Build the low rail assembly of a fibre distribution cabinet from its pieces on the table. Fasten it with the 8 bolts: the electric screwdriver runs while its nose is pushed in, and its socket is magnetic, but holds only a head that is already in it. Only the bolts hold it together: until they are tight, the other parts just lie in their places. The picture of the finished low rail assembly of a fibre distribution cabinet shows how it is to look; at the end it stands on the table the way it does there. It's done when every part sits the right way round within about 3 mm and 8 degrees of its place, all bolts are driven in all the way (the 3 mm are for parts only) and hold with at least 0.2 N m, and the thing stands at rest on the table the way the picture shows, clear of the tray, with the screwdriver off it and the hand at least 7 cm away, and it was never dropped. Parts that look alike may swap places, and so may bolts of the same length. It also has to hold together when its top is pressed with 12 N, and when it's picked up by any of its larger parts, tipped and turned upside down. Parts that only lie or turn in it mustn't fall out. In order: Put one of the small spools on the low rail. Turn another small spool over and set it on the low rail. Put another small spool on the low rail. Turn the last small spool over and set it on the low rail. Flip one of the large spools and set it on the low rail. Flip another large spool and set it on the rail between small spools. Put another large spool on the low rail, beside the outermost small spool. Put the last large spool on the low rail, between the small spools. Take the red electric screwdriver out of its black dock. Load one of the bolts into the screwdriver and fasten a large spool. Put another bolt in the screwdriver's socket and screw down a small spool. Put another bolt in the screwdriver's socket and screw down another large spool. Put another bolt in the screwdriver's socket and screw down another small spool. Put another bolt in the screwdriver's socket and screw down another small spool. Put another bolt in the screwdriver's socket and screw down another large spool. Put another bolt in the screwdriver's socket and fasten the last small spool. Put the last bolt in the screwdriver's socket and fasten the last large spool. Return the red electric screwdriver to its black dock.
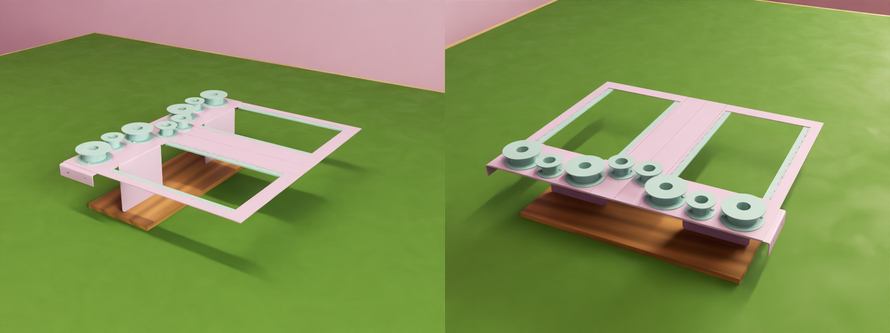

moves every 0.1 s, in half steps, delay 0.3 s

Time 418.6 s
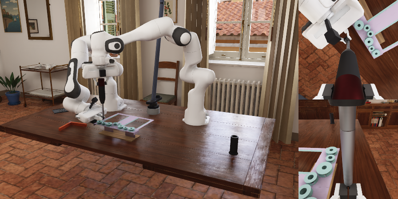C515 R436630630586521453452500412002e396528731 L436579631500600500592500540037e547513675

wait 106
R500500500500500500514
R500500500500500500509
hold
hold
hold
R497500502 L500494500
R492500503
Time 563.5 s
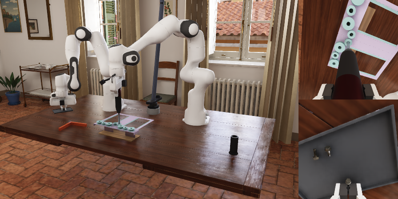C515 R332661773501600500599499513002e381512786 L458598644500600500518500598037e560504688

R541470436501524487500 L501506502
R549476423503530483500
R554480415504532481500
R557484413504532481500 L500506500500500500500
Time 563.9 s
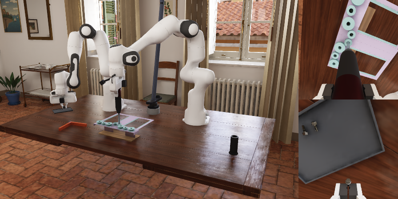C515 R338654764507600500600493499002e390507783 L458599644500600500518500598037e560504688

R556486411505532482500 L500508500
R556488411505532482500
R559488412507530481500
R560488414507530481500
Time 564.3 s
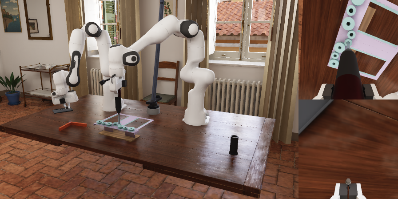C515 R350650746520598500595480474002e397505777 L458599644500600500518500598037e560504688

R560486414509532482500
R561486412509532482500
R561486412509530482500
R563488411511530481500
